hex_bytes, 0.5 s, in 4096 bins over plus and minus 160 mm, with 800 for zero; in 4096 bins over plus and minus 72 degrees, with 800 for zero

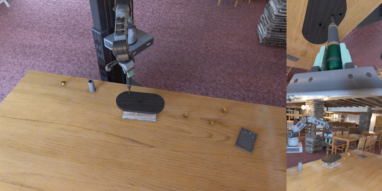R -73 779 902, 16 98 12, -58 0 82, 30. Base. Camera 1088, 1 73 68, 100 -1 0

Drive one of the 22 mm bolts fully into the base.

7E3800862800800800FD6800800800
